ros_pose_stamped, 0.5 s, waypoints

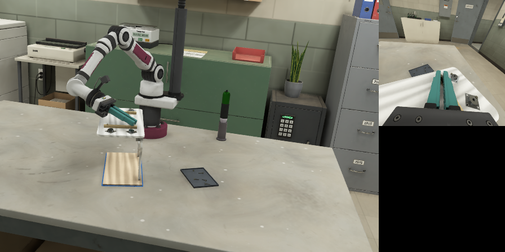R 485 68 214, 16 92 -35, 99 -16 2, 6. Camera 1778 473 669, -94 -15 -32, -19 98 9
pose: {position: {x: 0.4850, y: 0.0682, z: 0.2140}, orientation: {x: -0.621, y: -0.536, z: -0.442, w: 0.363}}
gripper: {position: 0.0061}

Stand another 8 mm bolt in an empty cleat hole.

pose: {position: {x: 0.4851, y: 0.0681, z: 0.2140}, orientation: {x: -0.622, y: -0.536, z: -0.442, w: 0.363}}
gripper: {position: 0.0211}
